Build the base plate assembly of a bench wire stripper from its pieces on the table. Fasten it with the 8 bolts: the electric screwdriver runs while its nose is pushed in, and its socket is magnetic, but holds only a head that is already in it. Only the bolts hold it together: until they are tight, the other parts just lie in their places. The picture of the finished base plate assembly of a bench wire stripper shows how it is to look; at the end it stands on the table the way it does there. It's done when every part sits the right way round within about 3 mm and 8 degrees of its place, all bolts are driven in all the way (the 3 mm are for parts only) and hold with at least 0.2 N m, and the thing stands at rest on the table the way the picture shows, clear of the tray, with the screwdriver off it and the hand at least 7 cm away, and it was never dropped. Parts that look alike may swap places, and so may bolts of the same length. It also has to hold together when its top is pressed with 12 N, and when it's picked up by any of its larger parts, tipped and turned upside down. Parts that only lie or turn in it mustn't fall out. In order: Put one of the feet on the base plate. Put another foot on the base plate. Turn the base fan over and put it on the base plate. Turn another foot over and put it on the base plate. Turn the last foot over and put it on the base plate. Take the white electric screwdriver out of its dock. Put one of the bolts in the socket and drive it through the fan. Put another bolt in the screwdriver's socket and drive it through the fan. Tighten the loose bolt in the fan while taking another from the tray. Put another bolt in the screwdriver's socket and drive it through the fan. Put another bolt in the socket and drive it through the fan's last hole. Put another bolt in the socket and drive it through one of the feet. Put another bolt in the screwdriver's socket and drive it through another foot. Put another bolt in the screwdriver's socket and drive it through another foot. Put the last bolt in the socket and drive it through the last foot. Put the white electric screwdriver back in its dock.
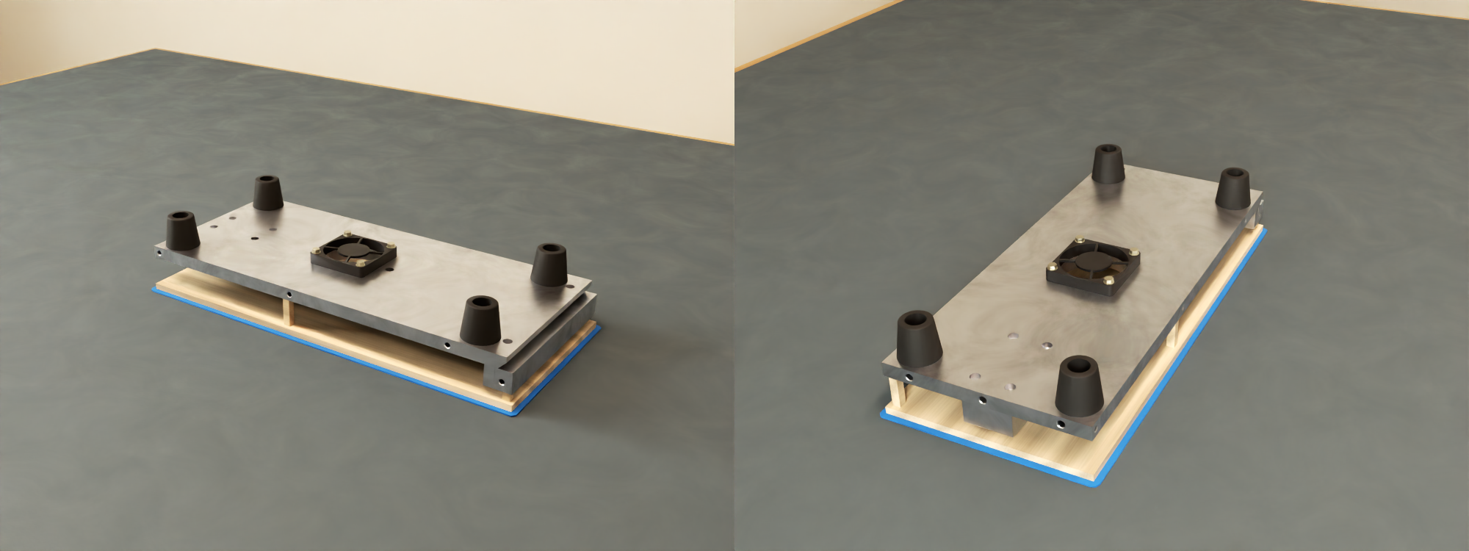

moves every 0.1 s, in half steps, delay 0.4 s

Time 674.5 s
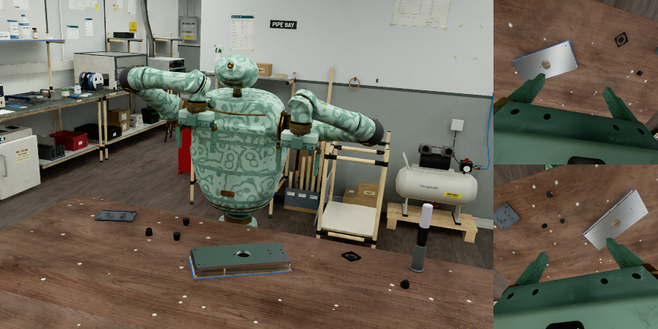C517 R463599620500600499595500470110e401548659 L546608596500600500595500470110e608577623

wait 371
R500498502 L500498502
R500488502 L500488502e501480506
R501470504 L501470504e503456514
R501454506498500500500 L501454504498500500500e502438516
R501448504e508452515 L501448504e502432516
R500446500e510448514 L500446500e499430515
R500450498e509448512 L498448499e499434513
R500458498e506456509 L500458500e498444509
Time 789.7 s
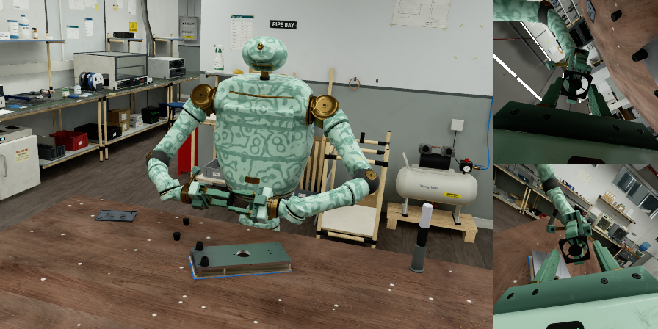C517 R494636601596501471480429432065e419630685 L494636601404500528480571432049e609619619

R500498502
hold
R500498502500500500491
hold
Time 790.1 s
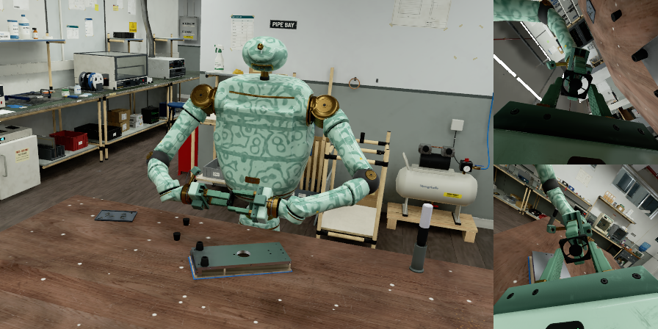C517 R494636601596501471480429432049e419631685 L494636601404500528480571432049e609619619

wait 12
L500500500500500500514
hold
R500500500
hold
L500498502
hold
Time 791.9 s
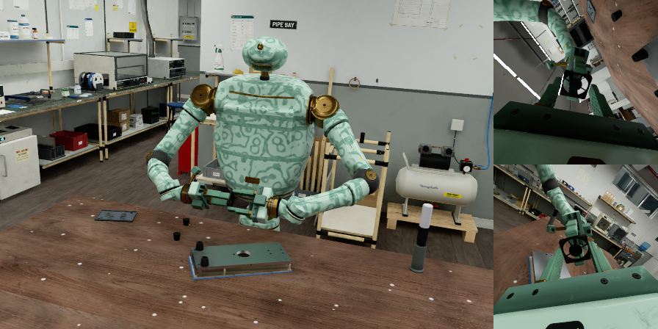C517 R494636601596501471480429432049e419631685 L494636601404500528480571432063e609620619

hold
R496498501 L506500499e501506506
R490500502 L516500496
R484502504497500505500 L531500492500500498500e517502512
R484504504495498512500 L544496487499500494500e528496514
R492508500489498523500 L558492486496500484500e542480510
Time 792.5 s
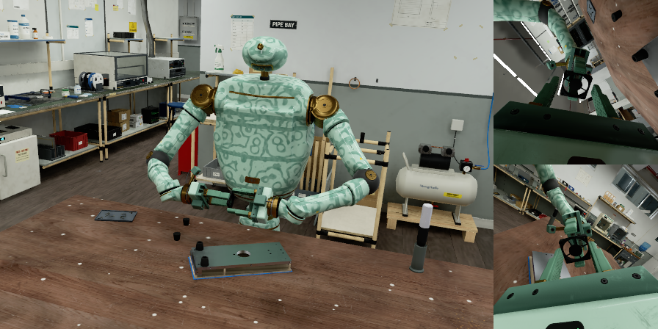C517 R494636601596501471480429432049e419631685 L494636601404500529480571432063e609620619

R501516496484496537500 L566490484491500473500e554458503
R514522490479492548500 L573490486488502458500
R522526489477490557500 L573490488485502446500
R523526486476486561500 L576488490481502441500
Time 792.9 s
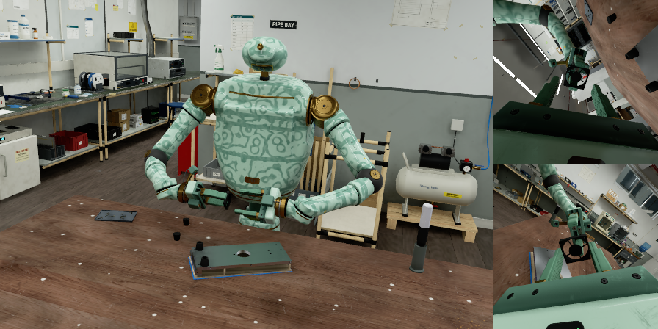C517 R491636601596506472485426434049e417629686 L501635599404504528482571432063e613620622

R521526485476484561500 L580486489481502439500
R521526485478480561500 L584480488482500436500
R519528487480476560500 L585476486482500436500
R518528488484472560500 L585476486482502436500
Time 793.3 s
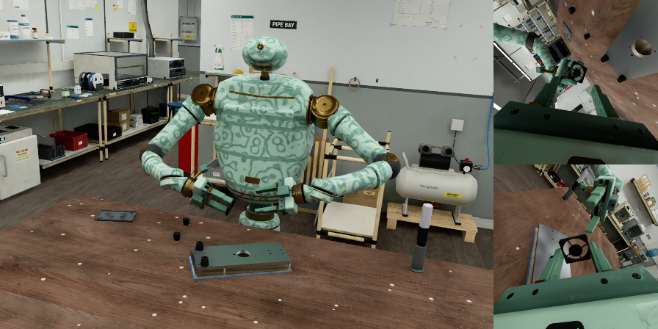C517 R495641599590536474518417447049e413623679 L517633596411537527505566425063e625605620

R518530488487468559500 L585478487482502436500
R519530485489466558500 L585478487482500434500
R519530487491464556500 L588476489482500436500
R518530488495462555500 L580476489484502442500
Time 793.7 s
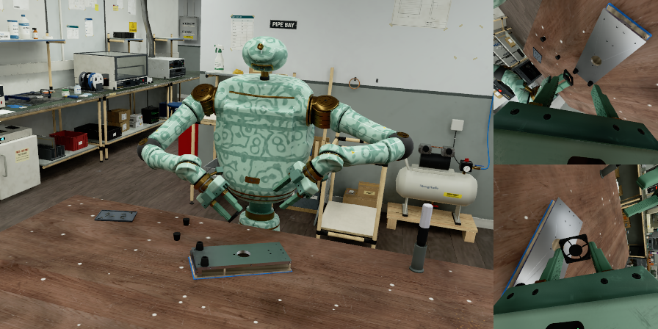C517 R499647596570568479560427467049e414614665 L534629593437575519531547417063e632587618

R516532488499460554500 L566478490486502450500
R516532488502462551500 L545482491491502463500
R514534488503464547500 L530488495494502477500
R510540491505472536500 L514494499497502488500
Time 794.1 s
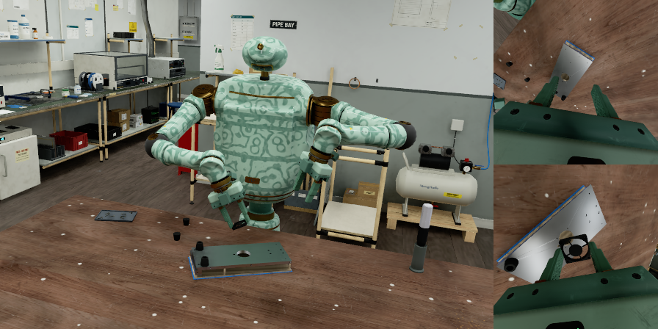C517 R503654593541590488590458491049e425606649 L553624590476597507547518413063e632577616

R507544496504482524500
R504544499501490512500
R500542500
R498532500
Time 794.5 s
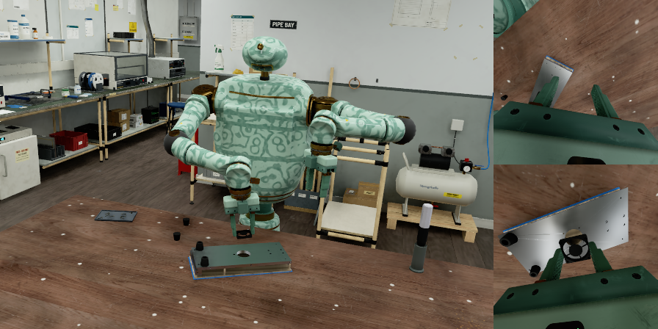C517 R507662590509600497598492517049e444599638 L562621588499600500548501413063e630572613

R498522500
R500510500
hold
hold
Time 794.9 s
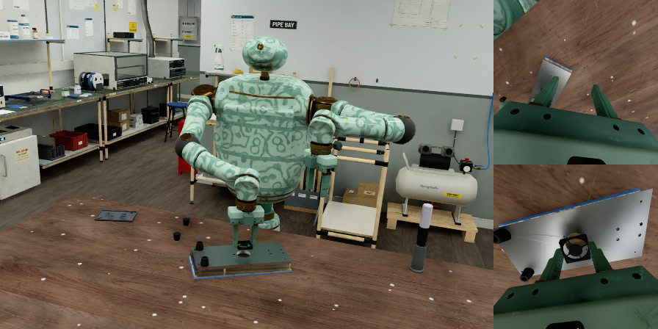C517 R507671590500600499597500524049e454602637 L562621588500600500548500412063e630571613

hold
hold
hold
hold
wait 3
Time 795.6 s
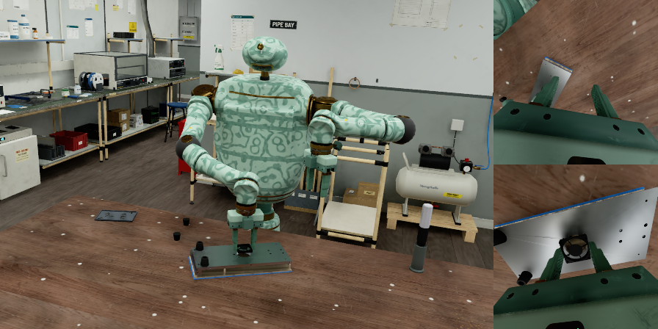C517 R507673590501600498597500523049e454603638 L562621588500600500548500412063e630571613

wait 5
R500500500
R500504500
R502506500
R502510500
R502512500
R502512501
R502510501
hold
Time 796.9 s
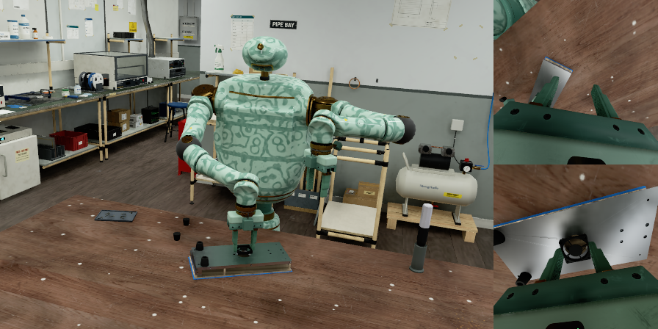C517 R507674589501600498597500523049e455604638 L562621588500600500548500412063e630571613

R500502500500500500515
R498502500500500500513
hold
hold
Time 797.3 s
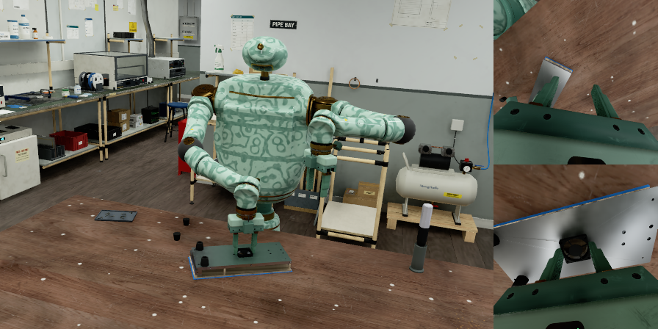C517 R508677589501600498597500524049e456605638 L562621588500600500548500412063e630571613

R500498502
hold
hold
hold
R500498500
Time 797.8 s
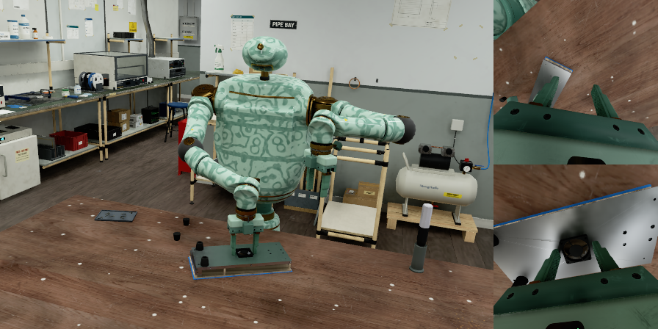C517 R507677589501600499597500524062e456605639 L562621588500600500548500412063e630571613

R500494500
R500486500
R498474500
R498462500
R499456502
R501458504
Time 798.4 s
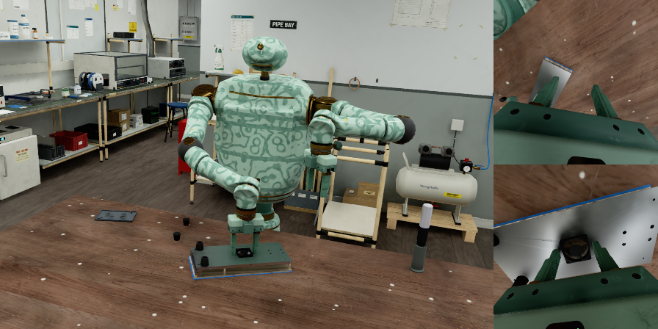C517 R507677589501600498597500524062e456605638 L562621588500600500548500412063e630571613

R501466504
R500476502
R500488502
hold
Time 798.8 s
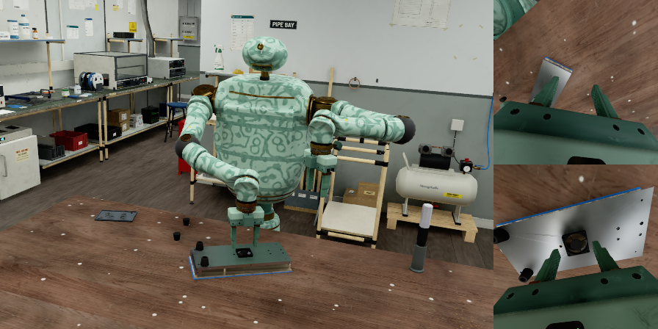C517 R507670589501600498597500524062e453602637 L562621588500600500548500412063e630571613

hold
hold
hold
hold
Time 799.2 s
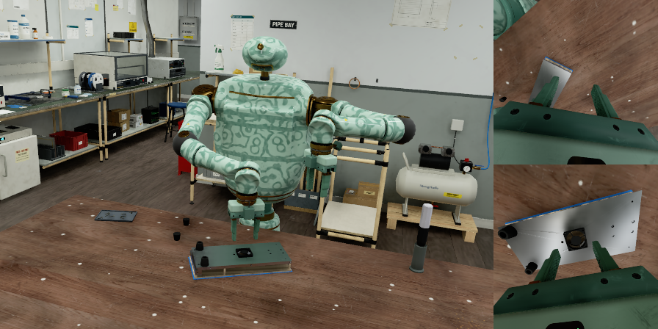C517 R507665590501600498597500524062e452599636 L562621588500600500548500412063e630571613

hold
hold
R500498500
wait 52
R499500502500500500496
R489498507500496500500
R479498513500490500490
R459494524500480500500
R443492536500472500496
R427492547500466500500
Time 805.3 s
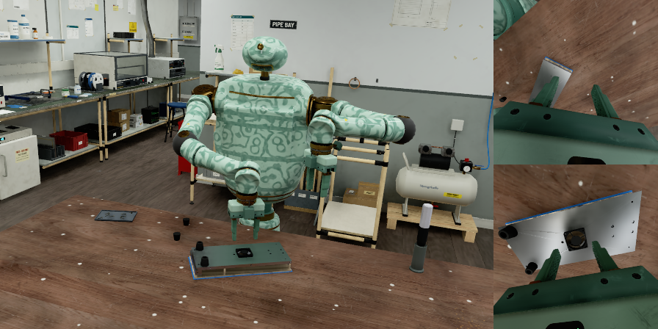C517 R507665590501600499597500524058e452599636 L562621588500600500548500412063e630571613

R418494551502462500500
R416494553502460501500
R419496555500458502500
R419502555500458502500
